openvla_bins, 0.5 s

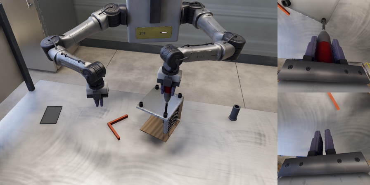R -186 46 1042, 1 77 64, 100 -5 4, 10. L 129 -9 967, 0 77 63, 95 19 -24, 34. Base. Camera 960, -1 -77 -64

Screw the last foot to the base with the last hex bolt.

128 128 128 128 128 128 27 127 131 130 128 128 128 0 128 128 128
